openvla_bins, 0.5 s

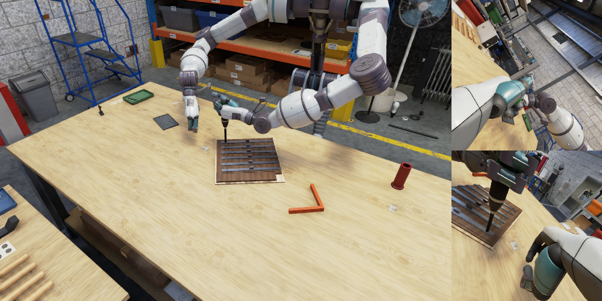R -153 -104 1450, 2 80 60, 1 60 -80, 0, tips 24 43 133, 27 73 135, 9 54 93. L -23 -244 1368, -40 -61 68, 91 -25 32, 0, tips 85 -116 98, 31 -58 99, 7 -53 92. Base. Camera 844, -3 -80 -60

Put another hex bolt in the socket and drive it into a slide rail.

128 128 128 128 128 128 1 128 128 128 128 128 128 128 128 128 127 129 128 128 128 128 0 128 128 128 128 128 128 128 128 128 128 128 128
